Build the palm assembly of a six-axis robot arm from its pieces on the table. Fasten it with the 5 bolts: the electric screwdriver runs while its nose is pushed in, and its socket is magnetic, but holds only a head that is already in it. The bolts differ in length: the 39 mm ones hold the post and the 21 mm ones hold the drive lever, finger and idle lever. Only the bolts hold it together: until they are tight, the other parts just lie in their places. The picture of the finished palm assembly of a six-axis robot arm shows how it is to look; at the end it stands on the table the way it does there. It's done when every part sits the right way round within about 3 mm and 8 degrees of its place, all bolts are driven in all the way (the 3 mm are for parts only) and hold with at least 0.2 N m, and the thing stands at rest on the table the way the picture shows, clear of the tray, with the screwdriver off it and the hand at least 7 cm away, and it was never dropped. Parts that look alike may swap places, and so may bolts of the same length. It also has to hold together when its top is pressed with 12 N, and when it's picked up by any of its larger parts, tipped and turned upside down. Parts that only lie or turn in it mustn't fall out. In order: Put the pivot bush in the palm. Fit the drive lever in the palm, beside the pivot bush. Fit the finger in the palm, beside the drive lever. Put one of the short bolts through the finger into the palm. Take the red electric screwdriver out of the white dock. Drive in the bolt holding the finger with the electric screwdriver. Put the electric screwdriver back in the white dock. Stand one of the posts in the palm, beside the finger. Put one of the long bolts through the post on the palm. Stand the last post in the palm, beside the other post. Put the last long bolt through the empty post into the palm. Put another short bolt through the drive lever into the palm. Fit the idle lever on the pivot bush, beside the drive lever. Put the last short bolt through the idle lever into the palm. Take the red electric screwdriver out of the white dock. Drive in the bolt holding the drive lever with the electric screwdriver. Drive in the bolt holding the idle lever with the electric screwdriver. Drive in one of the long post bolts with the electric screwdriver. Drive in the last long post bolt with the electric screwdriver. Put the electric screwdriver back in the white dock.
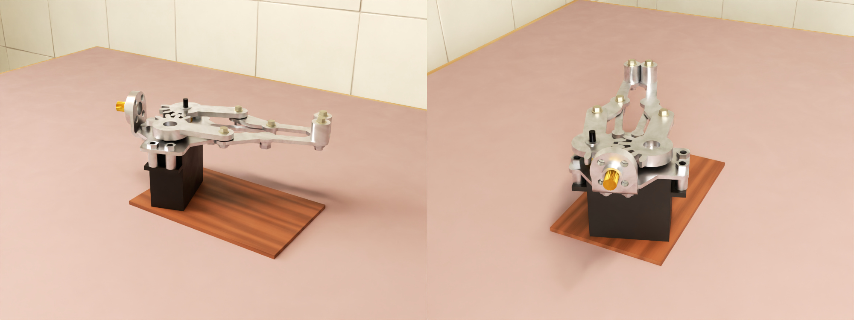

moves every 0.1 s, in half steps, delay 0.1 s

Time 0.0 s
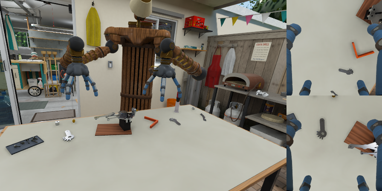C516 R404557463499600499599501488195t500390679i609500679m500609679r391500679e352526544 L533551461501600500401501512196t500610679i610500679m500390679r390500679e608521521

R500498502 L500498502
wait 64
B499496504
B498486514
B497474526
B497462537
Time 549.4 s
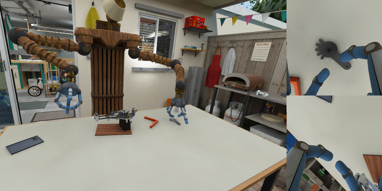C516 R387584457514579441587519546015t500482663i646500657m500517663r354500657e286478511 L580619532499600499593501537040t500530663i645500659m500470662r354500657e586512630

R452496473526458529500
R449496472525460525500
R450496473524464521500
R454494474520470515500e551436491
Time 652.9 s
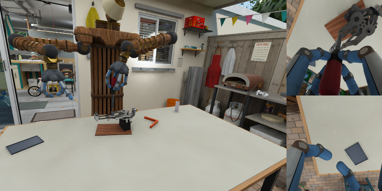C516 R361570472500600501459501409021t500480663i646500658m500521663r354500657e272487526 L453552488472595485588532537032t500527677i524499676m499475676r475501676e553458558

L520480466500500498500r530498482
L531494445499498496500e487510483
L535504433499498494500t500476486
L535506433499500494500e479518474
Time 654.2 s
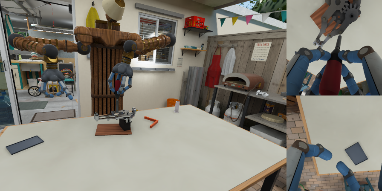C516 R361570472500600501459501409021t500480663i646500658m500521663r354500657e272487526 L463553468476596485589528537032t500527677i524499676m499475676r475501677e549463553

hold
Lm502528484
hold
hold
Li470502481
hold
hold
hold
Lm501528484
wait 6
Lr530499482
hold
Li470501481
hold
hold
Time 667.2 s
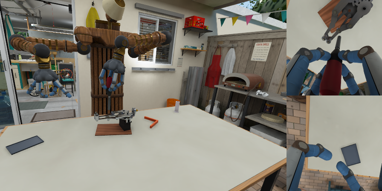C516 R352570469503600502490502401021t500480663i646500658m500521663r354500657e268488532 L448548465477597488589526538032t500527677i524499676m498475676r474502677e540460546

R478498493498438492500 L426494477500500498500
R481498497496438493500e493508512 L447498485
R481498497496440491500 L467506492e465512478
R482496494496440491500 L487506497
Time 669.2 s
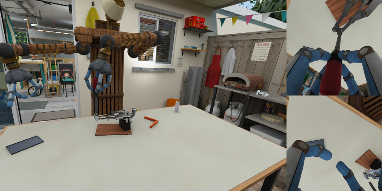C516 R329570459525597509596475509021t500480663i646500658m500521663r354500657e262501545 L432550459478597488589525538032t500527677i524499676m498475676r474502677e524463536

R501498504
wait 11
Lt500477486i470501480
hold
hold
hold
hold
hold
hold
Lr531498481
hold
hold
hold
hold
hold
hold
hold
hold
L501500506
L504506509
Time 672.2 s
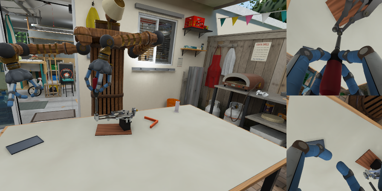C516 R329570460524597509596475509021t500480663i646500658m500521663r354500657e262501545 L432550459478597488589525538032t500526677i524499676m498475676r474502677e524463535

L505508511498500500500e501502498
L504508509
L504506507
L501506506
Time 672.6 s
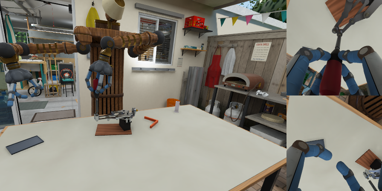C516 R329570460524597509596475509021t500480663i646500658m500521663r354500657e262500545 L432552460478597487589525538032t500526677i524499676m498475676r474502677e525463536

L500502502
L500500502
L501500504
L501502504
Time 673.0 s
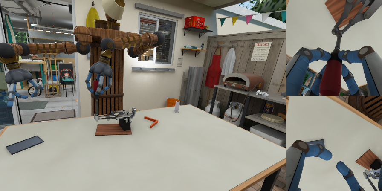C516 R329570460524597509596475509021t500480663i646500658m500521663r354500657e262500545 L432554460478597488589525538032t500526677i524499676m498475676r474502677e525464536

L501504504
L503504503
L503506503
L501508504
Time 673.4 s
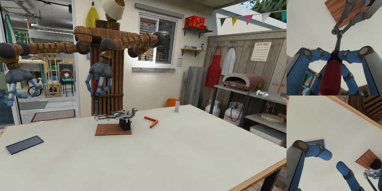C516 R329570460524597509596475509021t500480663i646500658m500521663r354500657e262500545 L432555460478597487589525538032t500526677i524499676m498475676r475502677e525465535

L501506504
L503502503
L503504503
L501506504
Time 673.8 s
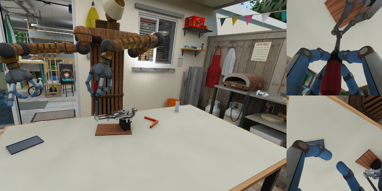C516 R329570460524597509596475509021t500480663i646500658m500521663r354500657e262500545 L432556460478597487589525538032t500526677i524499676m498475676r474502677e525465535

L501508504
L501508504e491504496
L501510504
L501510506
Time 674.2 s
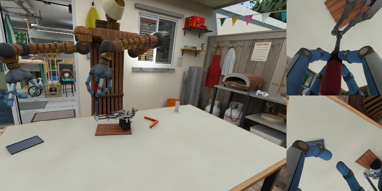C516 R329570460524597509596475509021t500480663i646500658m500521663r354500657e262501545 L432557460478597487589525538032t500526676i524498676m498475676r474502677e525466535

L501512506i471502481
L503514503
L503514503t500478487
L503516503
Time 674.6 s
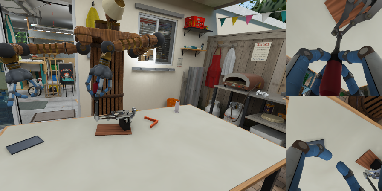C516 R329570460524597508596475509021t500480663i646500658m500521663r354500657e262501545 L432557460478597487589525538032t500526676i524498676m498475676r474501677e525466535

hold
L501516504t500480489i471502482m502530482
hold
L503516505m502530481
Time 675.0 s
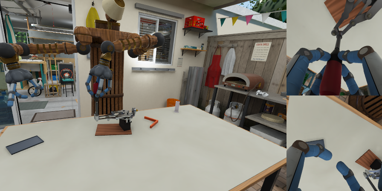C516 R329570460524597509596475509021t500480663i646500658m500521663r354500657e262501545 L432557460478597487589526538032t500526676i523498676m498475676r474501677e525466535

L503518505
hold
hold
hold
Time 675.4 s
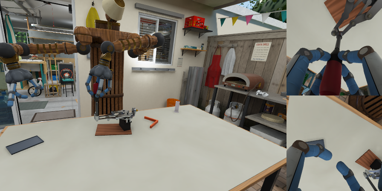C516 R329570460524597509596475509021t500480663i646500658m500521663r354500657e262501545 L432558460478597487589525538032t500526676i523498676m498475676r474501676e525466535

hold
hold
hold
hold
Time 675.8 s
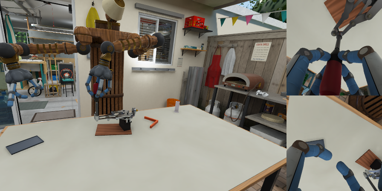C516 R329570460524597509596475509021t500480663i646500658m500521663r354500657e262501545 L432558460478597487589525538032t500526676i524498676m498475676r474501676e525466535

hold
hold
hold
Lm502530482
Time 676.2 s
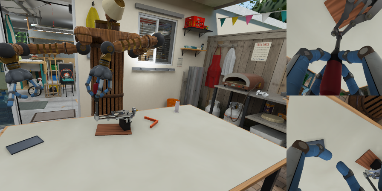C516 R329570460524597509596475509021t500480663i646500658m500521663r354500657e262501545 L432558460478597487589525538032t500526676i524498676m498475676r474502677e525466535

Lm504530482
Li473505483m507530482r532495481
Li472503482m504530482
hold
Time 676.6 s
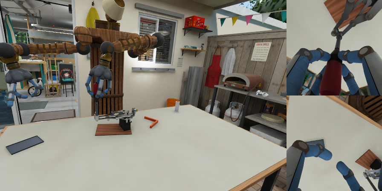C516 R329570460524597509596475509021t500480663i646500658m500521663r354500657e262501545 L432558460478597487589525538032t500526676i523498676m497475676r474502677e525466535

Lr531498481
L503506503
L501470504e496488501
L499432504
